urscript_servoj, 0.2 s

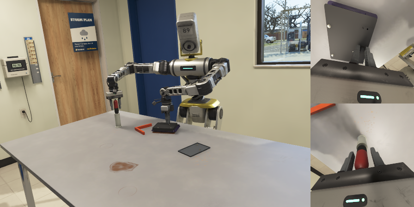R joints 113 83 -121 99 91 -81 -45, 383 -460 147, 0 0 -100, 87 -50 0, 48. L joints 73 -1 -100 98 72 -83 24, 294 -84 51, 0 0 -100, -98 -21 0, 16. Torso joints 395. Base. Camera 1635 713 549, -81 -54 -23, -53 84 -9
servoj([1.9636, 1.4469, -2.1098, 1.7305, 1.5888, -1.4205, -0.7789]) # right
rq_move(143) # right
servoj([1.2796, -0.0113, -1.7453, 1.7167, 1.2589, -1.4508, 0.4139]) # left
rq_move(218) # left
set_torso([0.395])
set_base([0.000, 0.000, 0.0000])

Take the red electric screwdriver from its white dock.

servoj([1.9668, 1.4475, -2.1077, 1.7311, 1.5896, -1.4258, -0.7799]) # right
servoj([1.2979, -0.0100, -1.7380, 1.7272, 1.2769, -1.4567, 0.4187]) # left
set_torso([0.394])
